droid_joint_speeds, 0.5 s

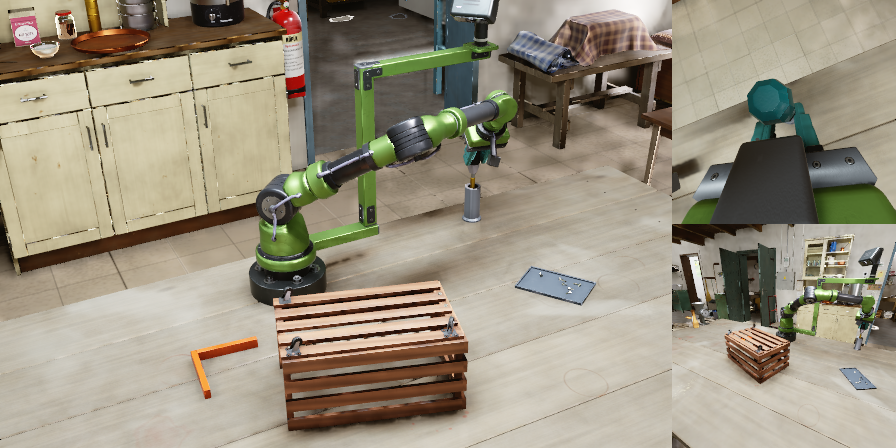R joints -46 59 73 76 -44 74 -84, -69 529 172, -59 12 -80, 21 98 0, 29. Camera 1514 -548 981, -81 36 -46, 42 90 -4

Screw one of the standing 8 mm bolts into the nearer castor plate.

[0.15, -0.05, 0.19, -0.09, 0.05, 0.14, 0.01, 1.00]
